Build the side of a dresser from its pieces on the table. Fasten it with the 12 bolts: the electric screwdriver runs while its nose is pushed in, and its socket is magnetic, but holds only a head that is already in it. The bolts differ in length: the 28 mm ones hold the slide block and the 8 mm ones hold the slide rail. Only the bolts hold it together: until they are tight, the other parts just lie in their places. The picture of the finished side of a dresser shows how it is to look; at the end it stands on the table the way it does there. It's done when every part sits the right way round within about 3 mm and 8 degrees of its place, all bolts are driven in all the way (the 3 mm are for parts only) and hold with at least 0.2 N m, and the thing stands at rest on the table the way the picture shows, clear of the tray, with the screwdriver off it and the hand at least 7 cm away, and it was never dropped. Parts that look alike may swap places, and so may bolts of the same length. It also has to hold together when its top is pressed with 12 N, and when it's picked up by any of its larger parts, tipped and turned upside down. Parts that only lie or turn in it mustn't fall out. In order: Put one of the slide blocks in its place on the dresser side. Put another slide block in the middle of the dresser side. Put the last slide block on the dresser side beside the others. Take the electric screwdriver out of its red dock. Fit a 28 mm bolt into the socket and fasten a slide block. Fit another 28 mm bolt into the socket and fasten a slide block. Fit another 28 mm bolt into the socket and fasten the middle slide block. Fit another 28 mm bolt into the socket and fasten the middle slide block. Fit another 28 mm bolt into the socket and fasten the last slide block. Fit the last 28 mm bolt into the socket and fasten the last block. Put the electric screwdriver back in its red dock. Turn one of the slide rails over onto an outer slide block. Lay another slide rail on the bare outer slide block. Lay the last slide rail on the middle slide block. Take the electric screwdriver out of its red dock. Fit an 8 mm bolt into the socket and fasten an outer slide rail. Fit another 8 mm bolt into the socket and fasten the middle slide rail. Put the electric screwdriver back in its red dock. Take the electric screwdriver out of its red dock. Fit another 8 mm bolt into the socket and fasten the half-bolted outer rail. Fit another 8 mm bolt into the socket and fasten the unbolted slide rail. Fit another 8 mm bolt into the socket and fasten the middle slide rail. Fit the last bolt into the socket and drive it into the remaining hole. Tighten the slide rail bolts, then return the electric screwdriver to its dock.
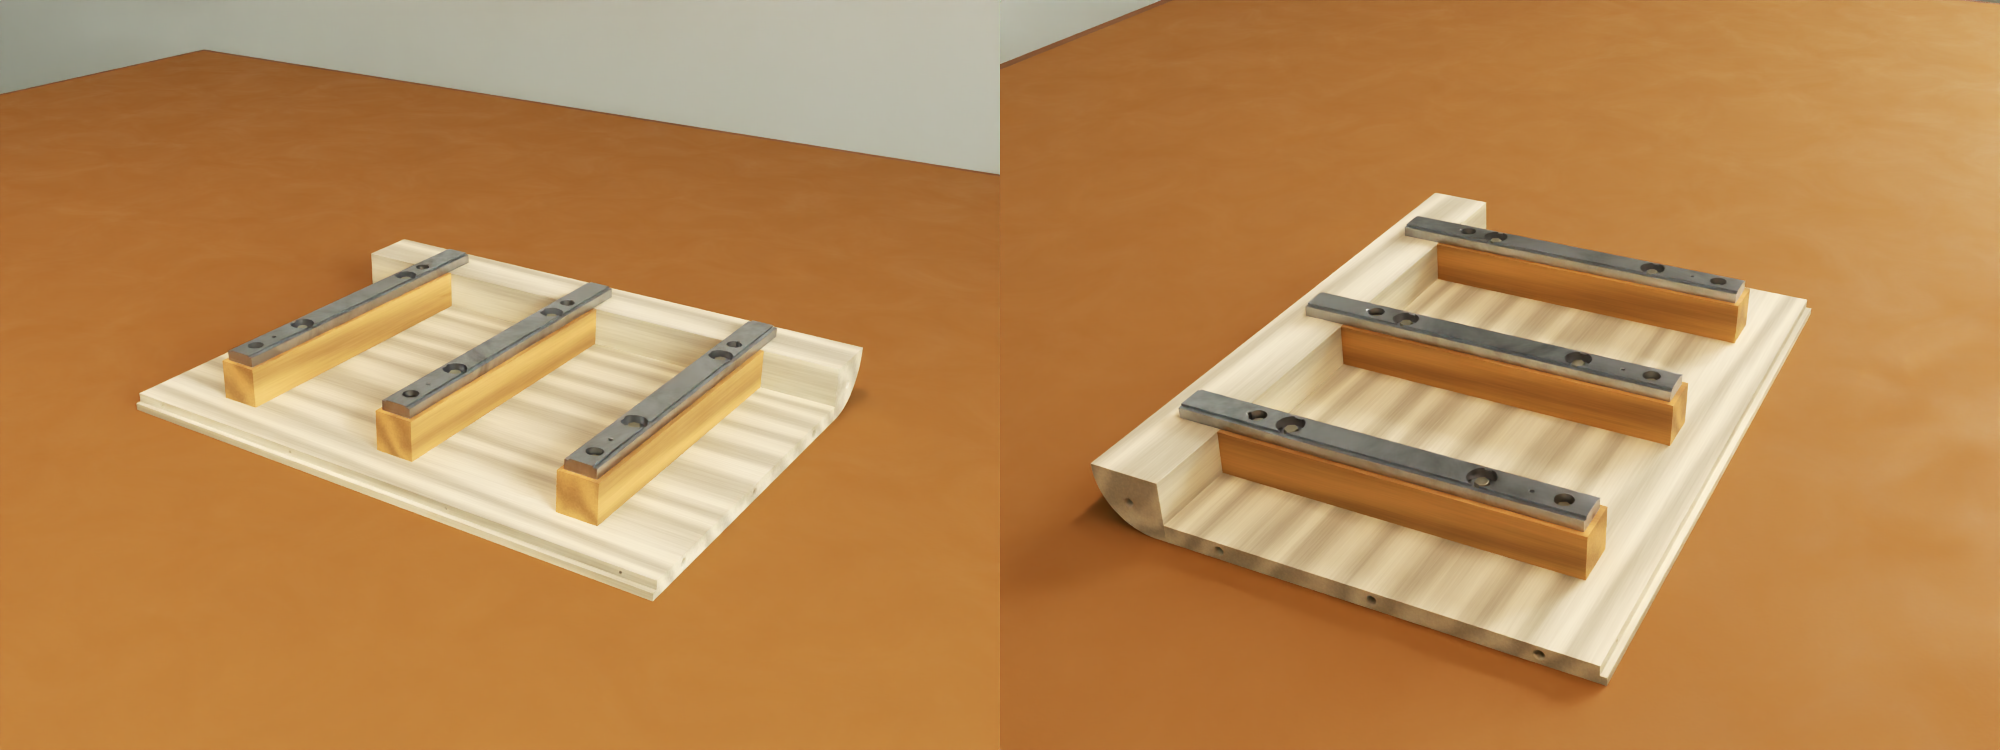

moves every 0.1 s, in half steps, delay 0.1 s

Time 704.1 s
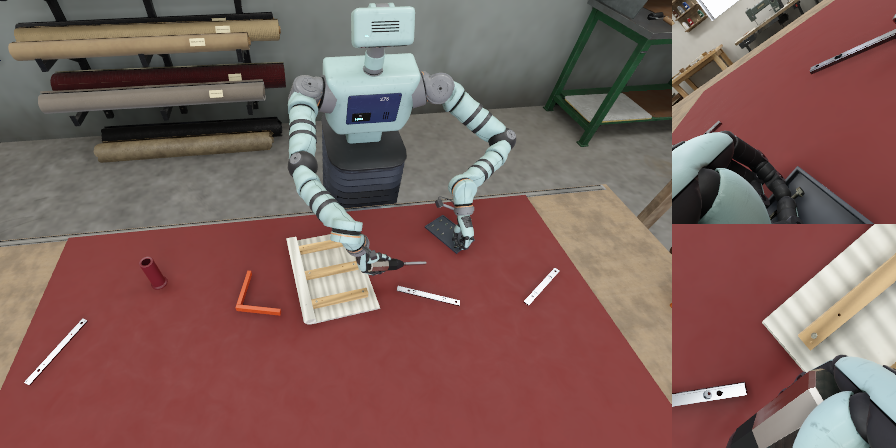C549 R541720403587543524460590484025t511519604i519558605m503555605e479679465 L609747442485598484461509592000t515465589i516456589m506463558e656697528

Lt500495498i500504499
Lt501494498
Lt501493497i501505498m500500499
Li501506497
Lt501492496
L497500503i501507497
Lt501491495i501508496
L498500504t501490495m500500499
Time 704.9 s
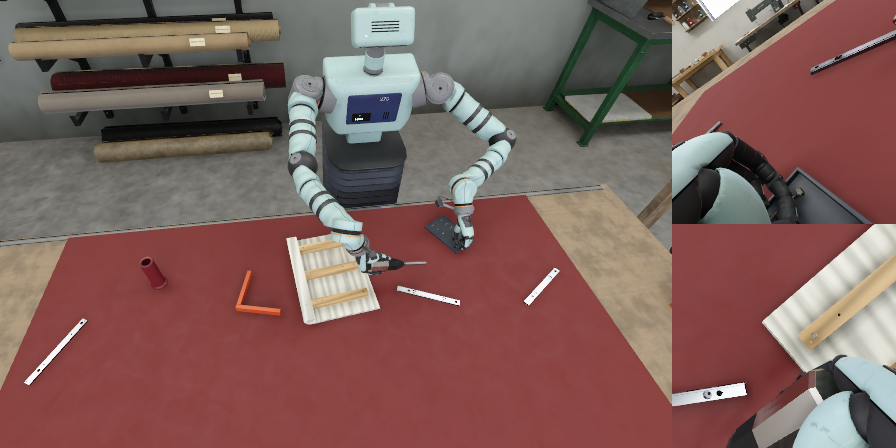C549 R541720403587543524460590484025t511519604i519558605m503555605e479679465 L609747442485598484461509592000t515464589i517456590m506463557e656697528

Lt501490494i500509495
Lt502490494
Rm501490496 L498498504t502489493i500510494m500500499
L497494501
L497492501t503488492i501511493
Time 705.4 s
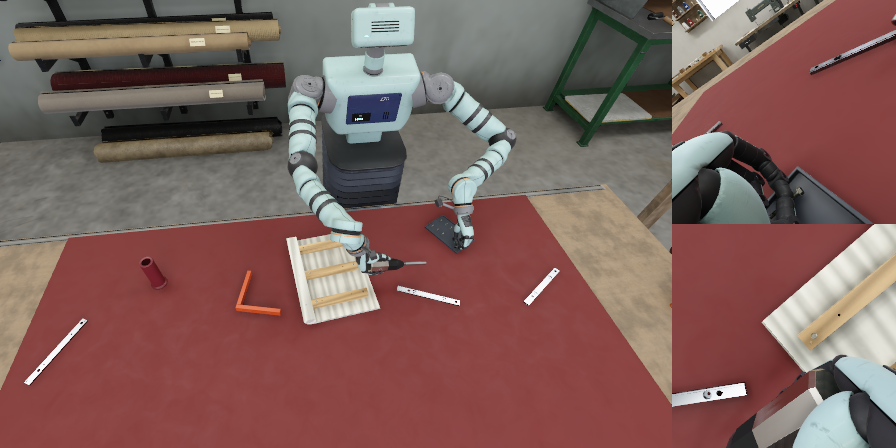C549 R541720403587543524460590484025t511519604i519558605m503555605e479679465 L609747442485598484461509592000t514464589i517456590m506463556e656697528

L499488502t503487492i502512493m500500499
L499484502t504486491i503512492
L499484502i503513491
L499488502t504485490i503514490m500500499
Lt504484489
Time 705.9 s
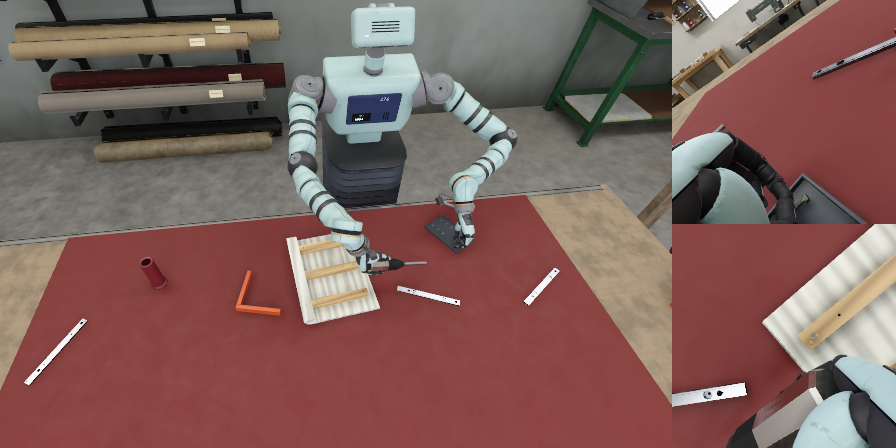C549 R541720403587543524460590484025t511519604i519558605m503555605e479679465 L609744442485598484461509592000t513464590i516457591m506463555e656696528

Li503515489
Lt504483488m500499499
Li503516488
Lt504483487
Li503516488
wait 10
Lt504486490i503513490m500501501
Lt502497497i501503497m499501504
Lt501506500i499495500m499501508
Lt501508501i499493501
Lm500500505
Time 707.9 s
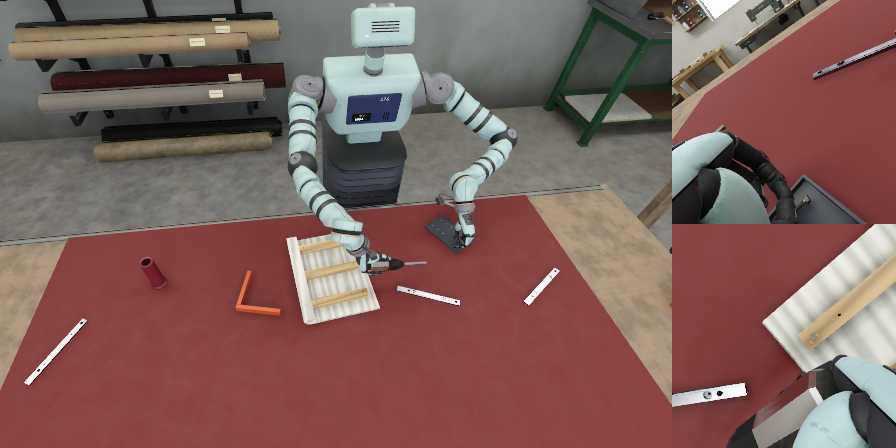C549 R541720403587543524460590484025t511519604i519558605m503555605e479679465 L609744442485598484461509592000t514465589i517456590m505463557e656696528

hold
hold
hold
L497496503
L498494504
L500484504
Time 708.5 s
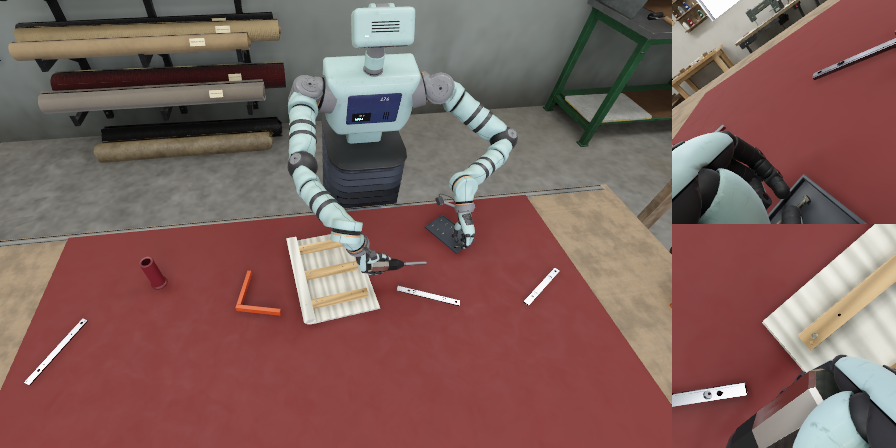C549 R541720403587543524460590484025t511519604i519558605m503555605e479679465 L609744442485598484461509592002t515471591i515450592m505463562e656696528

L504474506502500501500
L511466514505500502500
L521460521509500504500
L525462522509500504500
L522470519509500504500
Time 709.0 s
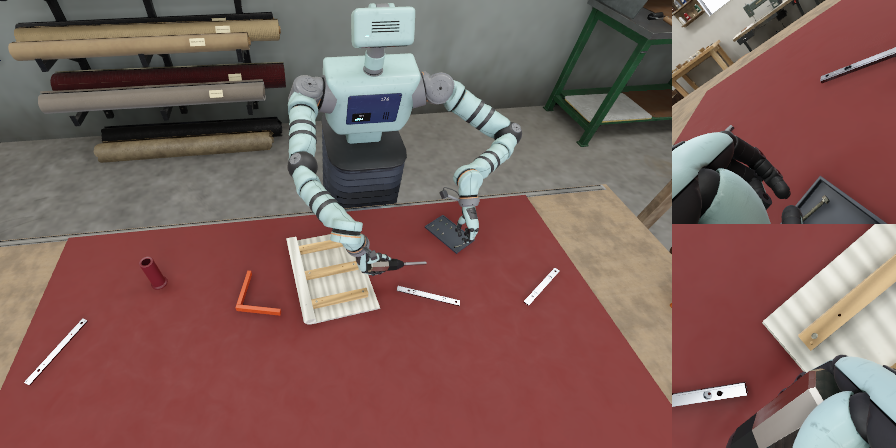C549 R541720403587543524460590484025t511519604i519558605m503555605e479679465 L611738445483598488461505592002t515472591i515450592m505463562e659691529

L512480512
L504490506
hold
hold
hold
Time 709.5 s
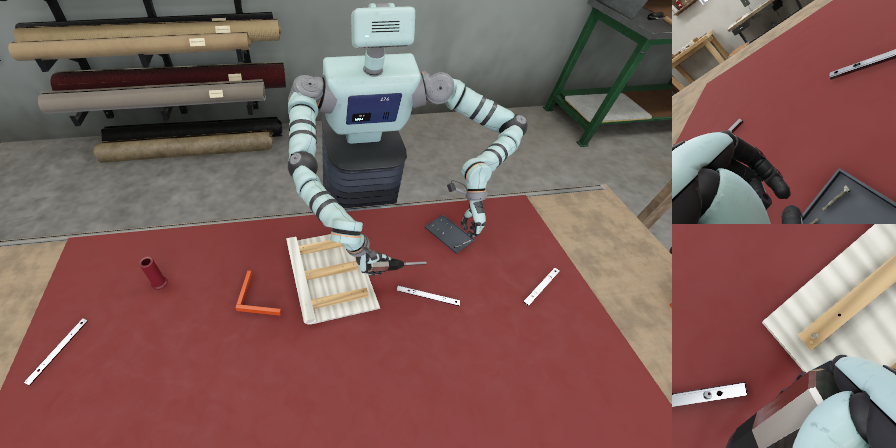C549 R541720403587543524460590484025t511519604i519558605m503555605e479679465 L615734447481598492461500592002t515472591i515450592m505463562e662686531

hold
hold
Rt503522493
hold
hold
hold
hold
hold
hold
hold
hold
hold
hold
hold
hold
hold
hold
hold
hold
hold
hold
Rt502522493
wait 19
R498484505498498499500 L499496502500504500500
R498470505494498499500 L499494502500508500500
R498462504487496499500 L502494501498516499500
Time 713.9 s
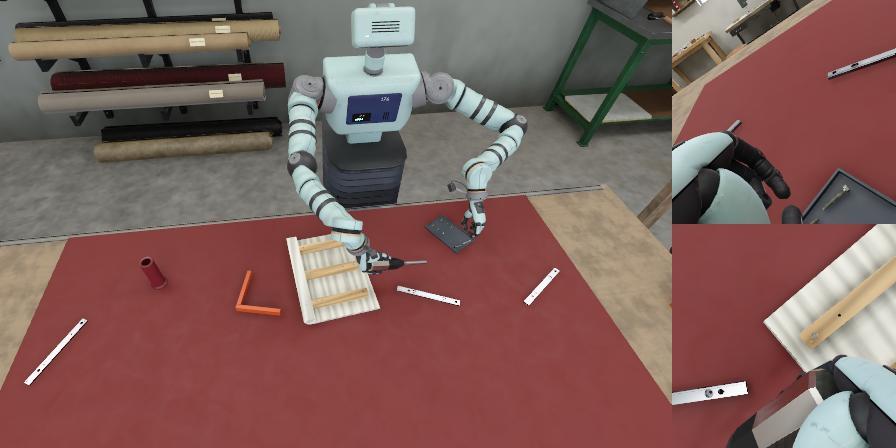C549 R541718404587543524460590483025t511519604i519558605m503555605e479679465 L615734447481598492463500593002t515472591i515450592m505463562e662686531

R500460504482492496500m501489495 L500494500496522498500
R501470507478488495500 L500494500496522498500
R499488506475488491500 L503496499498518499500
R500510504477490487500 L503498499498512499500
R498524504482490487500m501490496
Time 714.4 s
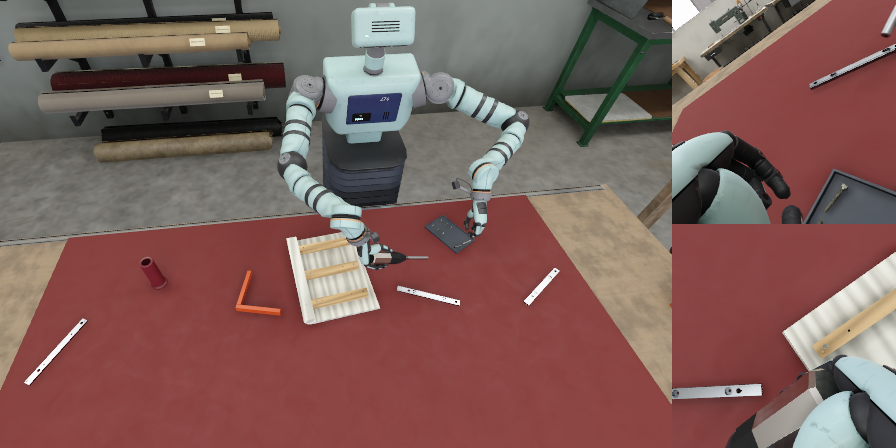C549 R542713404587544523467586462025t511518604i519558605m503555605e471680466 L616733447481598494480503598002t515472591i515450592m505463562e663683533

R499526502487492490500 L499496502500502500500
R499520502492496494500 L498496504
R498510504495498496500
hold
hold
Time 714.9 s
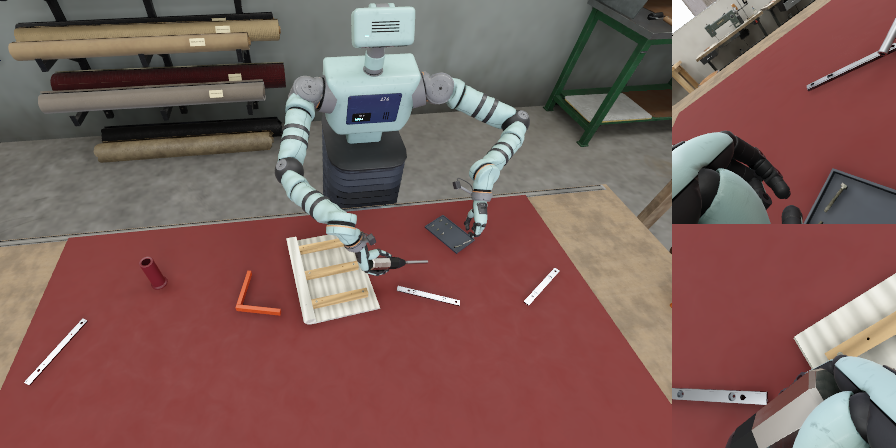C549 R542719404588540524474584453026t510518604i519558605m504555605e468687468 L616734447481598494481503598002t515472591i515450592m505463562e664683534

hold
hold
Rt503522494
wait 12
Rt504523493
hold
R497494501500500500500
hold
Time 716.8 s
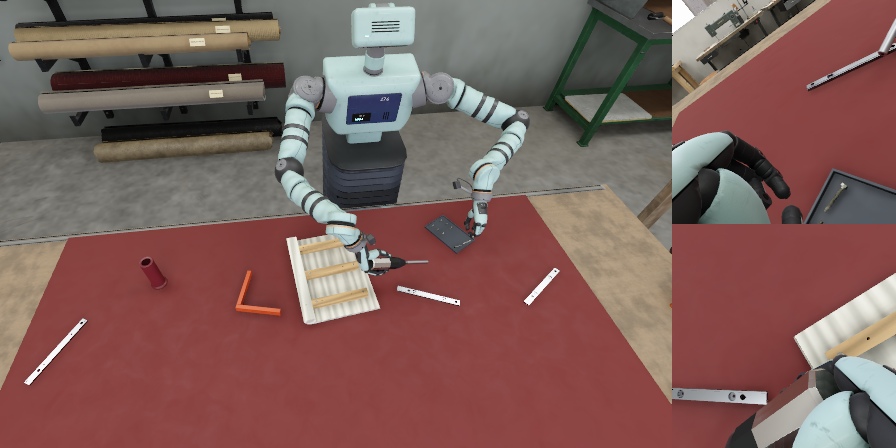C549 R542719404588540524474584453026t511518604i519558605m504555605e468687468 L616734447481598494481503598002t515472591i515450592m505463562e664683534

R498494504
hold
R498496504
hold
hold
hold
Rt503522493
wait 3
Rt502522493
hold
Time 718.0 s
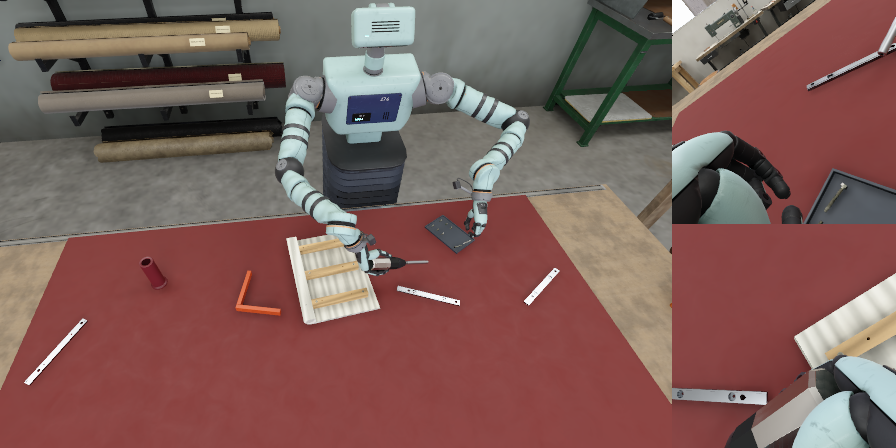C549 R542719404588540524474584453026t511518604i519558605m504555605e468687468 L616734447481598494481503598002t515472591i515450592m505463562e664683534

hold
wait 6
Lt500502500i499498500
L496502500t500505500i499495500
L491510496498502499500
L484520493496504498500
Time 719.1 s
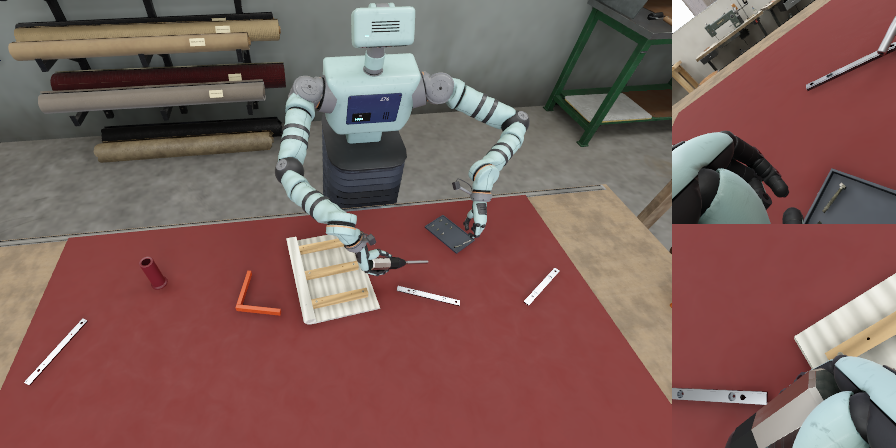C549 R542719404588540524474584453026t511518604i519558605m504555605e468687468 L615734446481598494482503598007t515474591i515447592m505463562e663683533

L478528490494504499500
L476532489494504499500
L476532489495506498500
L480528491495504498500
L485524495496502500500
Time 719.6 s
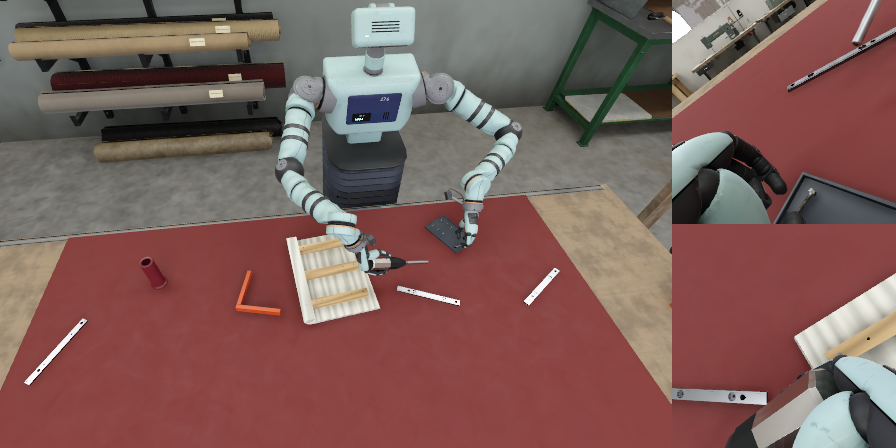C549 R542719404588540524474584453026t511518604i519558605m504555605e468687468 L610743443482598490486507599010t515476591i514445592m505463562e660692531

L492518499
L497512501
Rt503522493 L499508502
L499510502
hold
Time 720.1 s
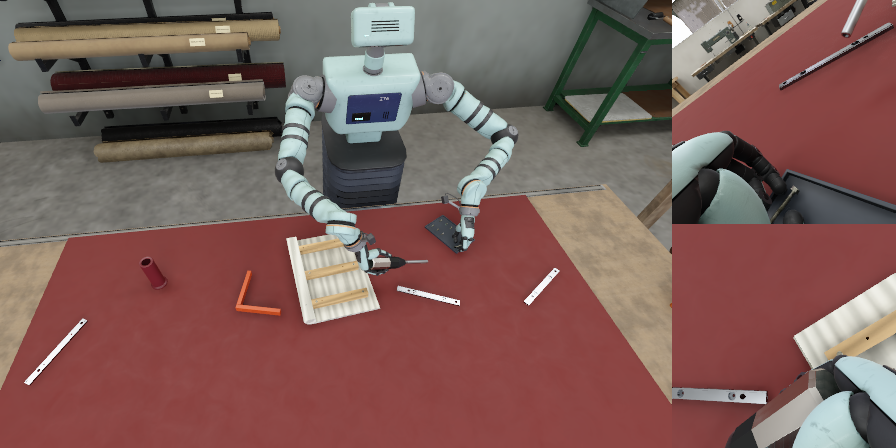C549 R542719404588540524474584453026t511518604i519558605m504555605e468687468 L608747442481598489487509599009t515476589i515445591m505463562e658696530

L501508503t500499501i500502500
Lt500498500i500503499
Lt501491497i502509496m500500498
Lt502484494i503515492m500500497
Lt502484494i503515492
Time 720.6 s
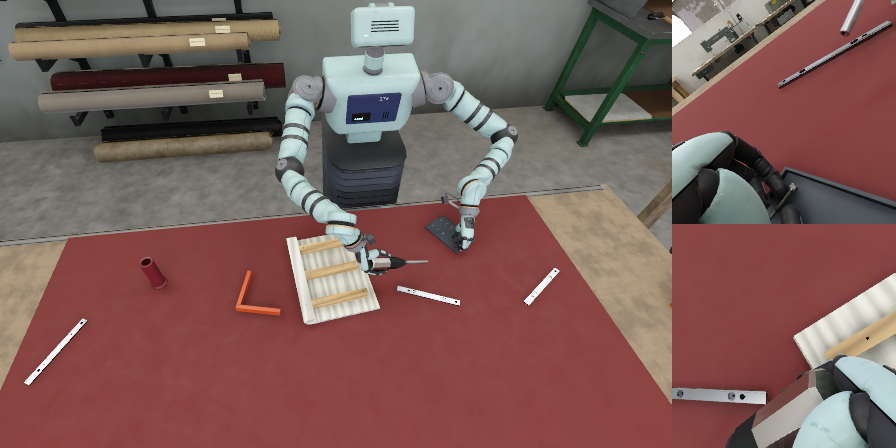C549 R542719404588540524474584453026t511518604i519558605m504555605e468687468 L608748442481598489487509599001t515470587i516451589m505463561e658696531

Lt501488495i502511495m500500497
Lt501491497i501507498
Lt501493498i501506499m500500497
Lt500495499i500505500
Lt500497500i500503501m500500498
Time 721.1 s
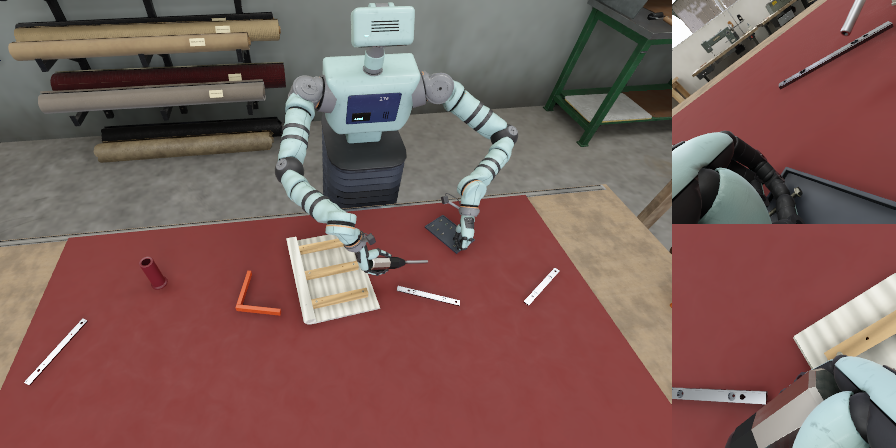C549 R542719404588540524474584453026t511518604i519558605m504555605e468687468 L608747442481598489487509599000t516465587i517455587m505463557e658696531

Lt500498500i500502501
Lt500497500i500503501m500500501
L499504502t500496499i500503500
L499502502i500504500
L500502500t500494498i501505499
hold
L499502502t500493497i501506498
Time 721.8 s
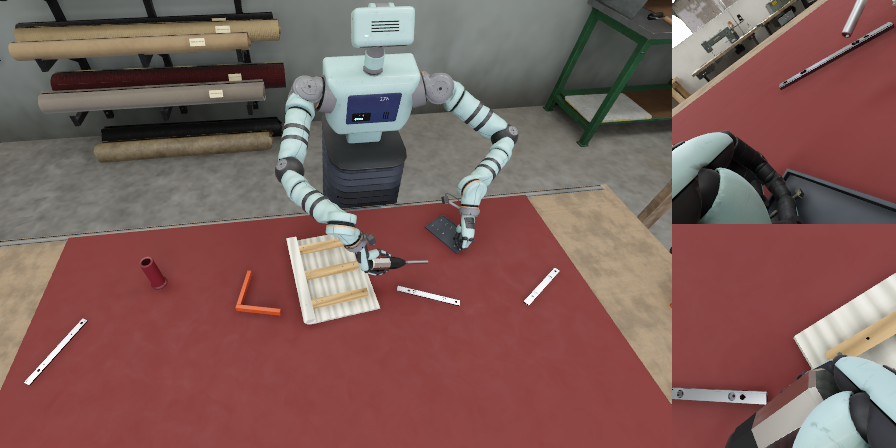C549 R542719404588540524474584453026t511518604i519558605m504555605e468687468 L608747442481598489487509599000t516465588i517456589m505463557e658696530

Lt501492496m500500499
L498502504t501491496i501507497
Lt501491495i501508496
L498500504t501490495
Li502509496
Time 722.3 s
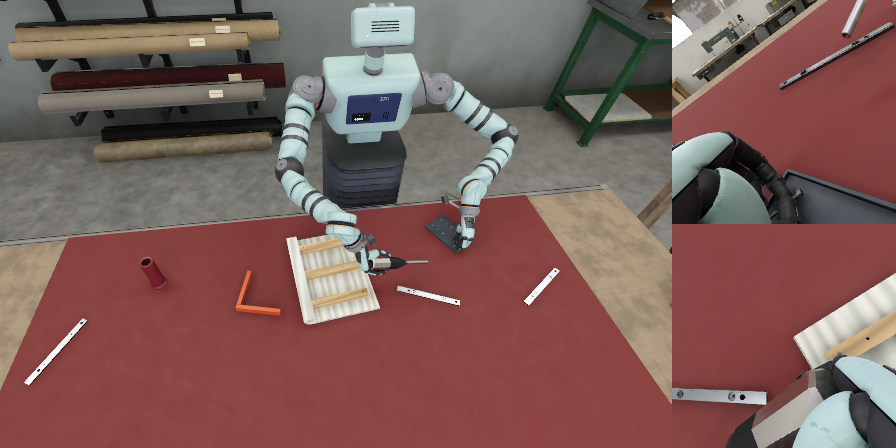C549 R542719404588540524474584453026t511518604i519558605m504555605e468687468 L608747442481598489487509599000t516465588i517456589m505463556e658696531

L499498502t501489494i501509495
L499498502i501510494m500499499
Li502509495
L497498501t501492496i501507497
Lt501495498i501504499m500500501
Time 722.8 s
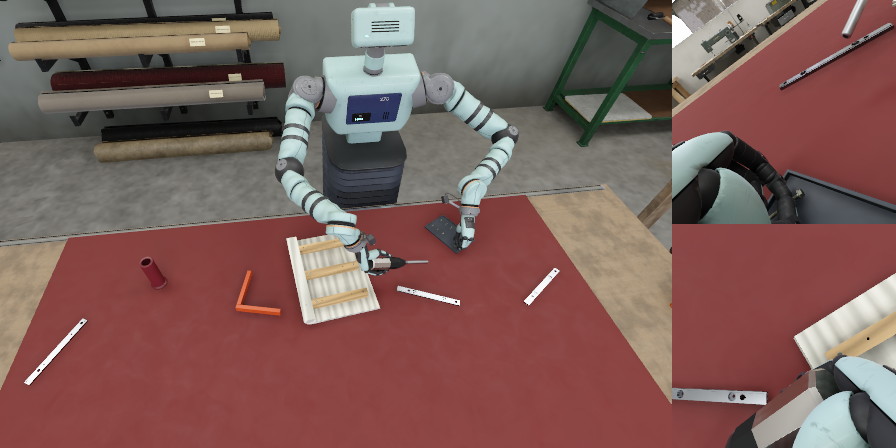C549 R542719404588540524474584453026t511518604i519558605m504555605e468687468 L608747442481598489487509599000t515465589i516456590m505462555e658695531

L499496502t500498499i500501500m500501502
Li498501500m500501503
L498494504
L500490504t501497498i500503499
L499496502t501496498
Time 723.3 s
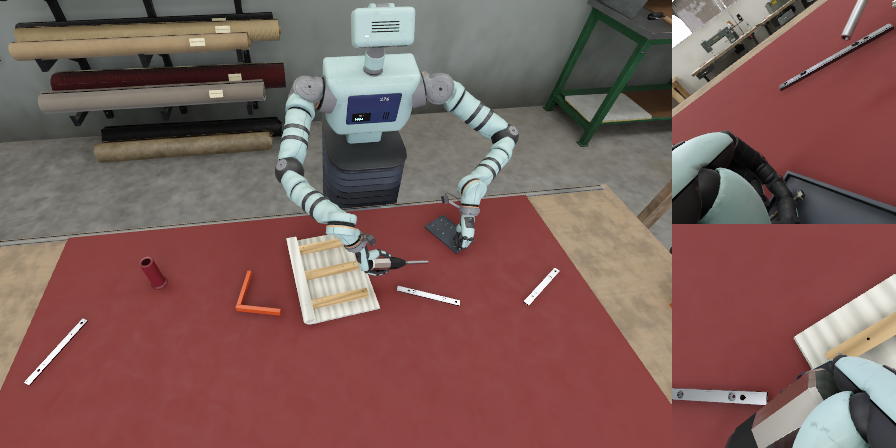C549 R542719404588540524474584453026t511518604i519558605m504555605e468687468 L608746442481598489487509599000t515465589i516456590m505463558e658695530

Lt501495498i501504498
Li501505498
Lt501494497i501505497
Lt501493496i501506497
Lt501492496m500500499
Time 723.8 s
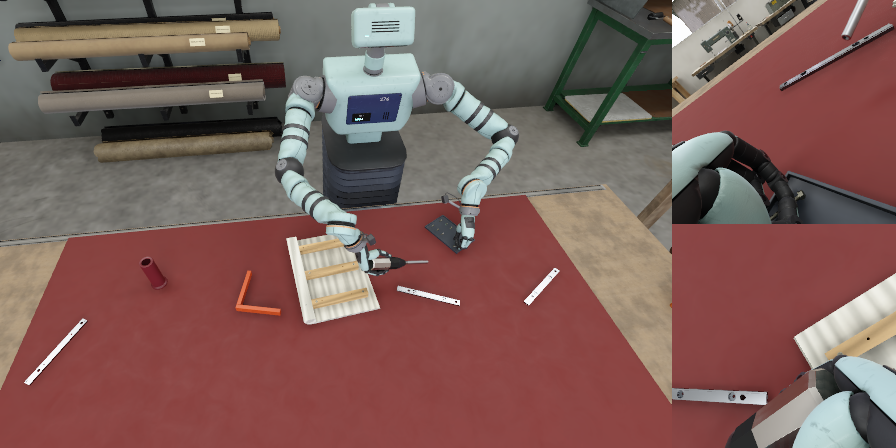C549 R542719404588540524474584453026t511518604i519558605m504555605e468687468 L608746442481598489487509599000t515465590i517457590m505463558e658695530

Lt501492495i500507496
L498496504t501491495i499507496
L498494504i499508496m500500499
L498490504t502490494i501509495
L498486504i501509494
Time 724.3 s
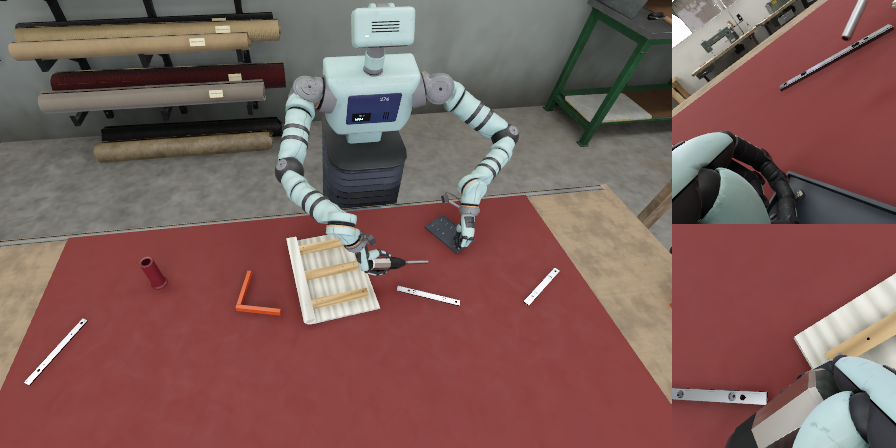C549 R542719404588540524474584453026t511518604i519558605m504555605e468687468 L608746442481598489487509599000t514464590i517457591m505463557e658695531

L499484502t502488493i501510493
L499486502i502511493m500500499
L499490502t503487492
Li502512492
Lt503486491i502513491m500499499
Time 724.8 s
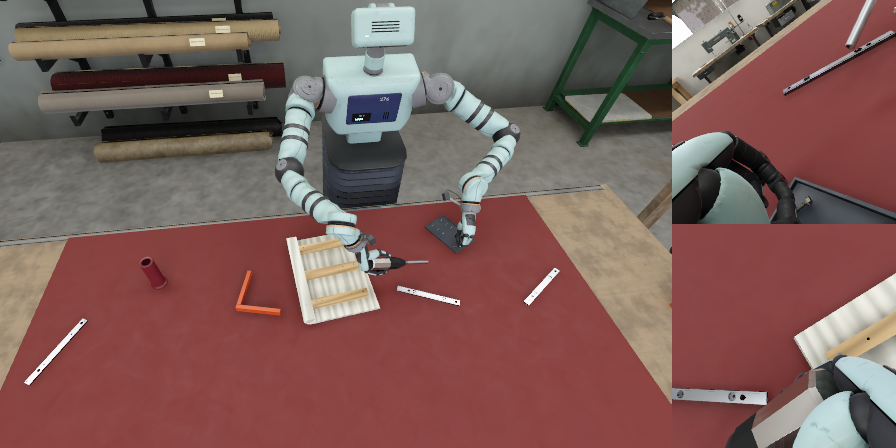C549 R542719404588540524474584453026t511518604i519558605m504555605e468687468 L608743442481598489487509599000t514464590i517457591m505463556e659694530

Lt503485490
Li503514490
Lt504484489m500500499
Li503515489
Lt504483488
Li503516488
Lt505482487i504516487m500500499
Li504517487
Lt505482486
hold
Lt505481486i504517486
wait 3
Lt504485489i503513489m500500501
Lt502496496i501504496m500501505
Lt501506500i499495500m500499506
Lt501508500i499493500m500499506
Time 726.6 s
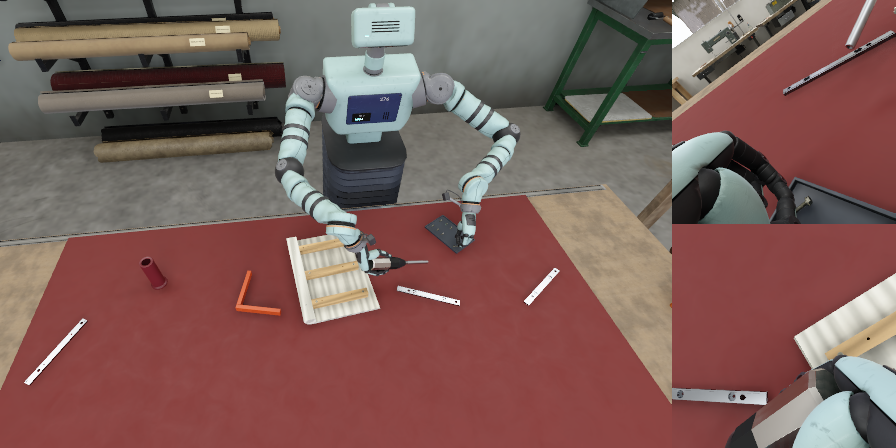C549 R542719404588540524474584453026t511518604i519558605m504555605e468687468 L608744442481598489487509599000t514464590i516457591m505463556e659694530

Li499494501m500500505
hold
hold
hold
L499494502
L498492504
